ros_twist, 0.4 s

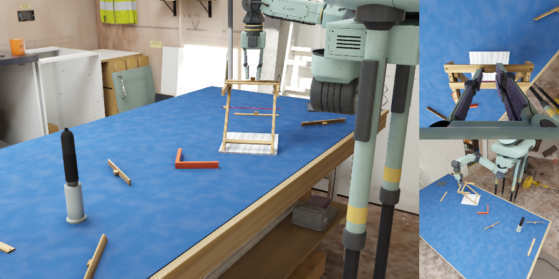R 648 -301 230, 0 0 -100, -90 -44 0, 27. Base. Camera -184 1107 529, 56 -77 -32, -81 -59 -1

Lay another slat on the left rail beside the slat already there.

twist: {linear: {x: 0.001, y: 0.000, z: 0.033}, angular: {x: 0.00, y: 0.00, z: 0.00}}
gripper: {position: 0.027}
cmd_vel: {linear: {x: 0.000, y: 0.000}, angular: {z: 0.000}}
